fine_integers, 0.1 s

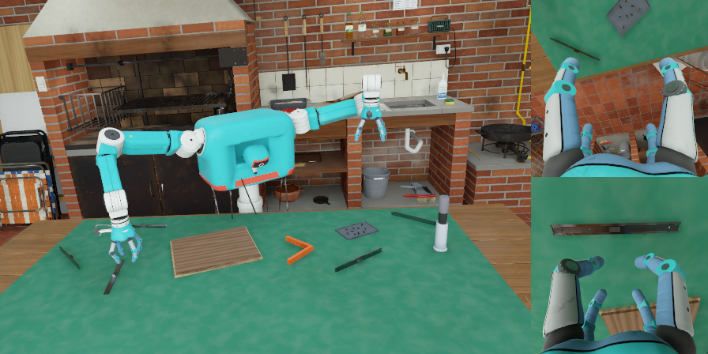R 324 -624 834, 0 1 -100, -38 93 1, 60, tips 0 -37 123, 37 0 123, 0 37 123, -37 0 123. L 424 389 1114, 0 0 -100, -1 -100 0, 126, tips 0 73 123, 73 0 123, 0 -73 123, -73 0 123. Base. Camera 1702 -710 1543, -85 40 -33, 45 89 -7
32380,-62423,83388,-6010,30835,83,6020,0,-3689,12313,3671,0,12284,0,3671,12284,-3671,0,12284,42415,38950,111384,31366,-89,-51,12610,0,7272,12312,7279,0,12309,0,-7279,12308,-7279,0,12308,0,0,0

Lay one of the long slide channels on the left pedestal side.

32341,-63883,82853,-6196,30797,95,6034,0,-3697,12311,3706,0,12290,0,3707,12289,-3707,0,12289,42439,38962,111370,31368,-88,-56,12610,0,7273,12311,7281,0,12308,0,-7280,12308,-7280,0,12308,10,-1,2
